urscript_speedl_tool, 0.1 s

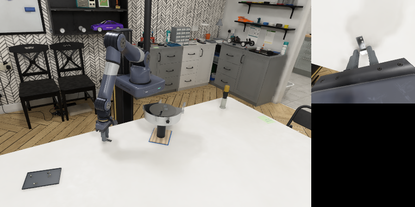R -256 760 993, 0 100 0, -30 0 -96, 27. Base. Camera 776, 2 46 89, 100 -5 0

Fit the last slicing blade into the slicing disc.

speedl(in_tool([0.000, 0.000, 0.000, 0.00, 0.00, 0.00]), a=5)
rq_move(252)
set_base([0.000, 0.000, 0.00])
